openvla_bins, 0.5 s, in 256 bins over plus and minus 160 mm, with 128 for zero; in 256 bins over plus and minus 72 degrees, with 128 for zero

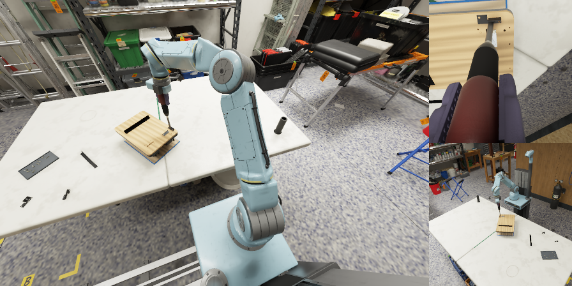R -221 -188 658, -5 68 73, 90 35 -27, 34. Base. Camera 673, 0 -62 -78

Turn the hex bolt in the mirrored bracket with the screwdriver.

126 131 132 128 129 127 84 128 128 128
